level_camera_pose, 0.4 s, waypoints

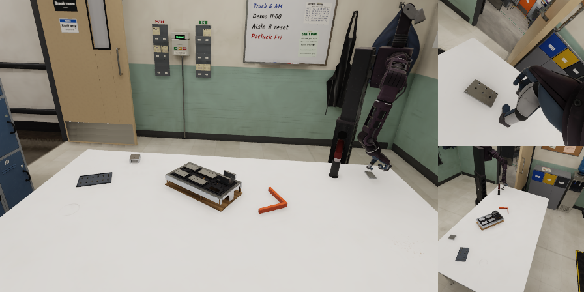R 791 620 1135, 1 100 6, 99 0 -17, 30, tips 13 10 91, 13 69 91, 5 37 62, -8 34 56, -17 32 50. Base. Camera 671, 1 41 91, 100 -2 0
R698655534501600506599500483030t500500500i500500500m500500500r500500500l500500500 B500500500

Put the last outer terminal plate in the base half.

R698663545505593537599500487030t500499500i499500500r500500499
